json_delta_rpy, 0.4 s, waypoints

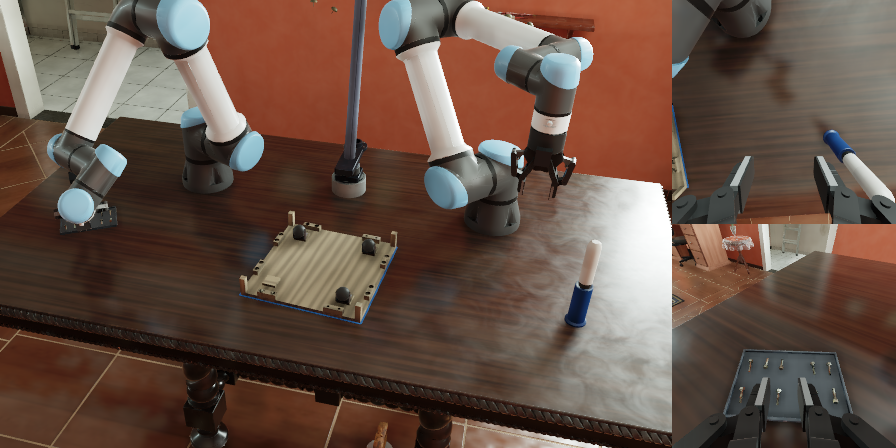R 391 -627 64, -69 -47 -56, -56 83 -1, 26. L 329 504 276, 0 0 -100, 9 100 0, 56. Camera 1724 401 1075, -80 -20 -56, -25 97 1

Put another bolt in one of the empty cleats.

{"right": {"position": {"x": -3.2, "y": -14.7, "z": -19.6}, "rotation": {"roll": -2.1, "pitch": 3.1, "yaw": -6.0}}, "left": {"position": {"x": 0.1, "y": 0.0, "z": 0.0}, "rotation": {"roll": 0.0, "pitch": 0.1, "yaw": 0.0}}}
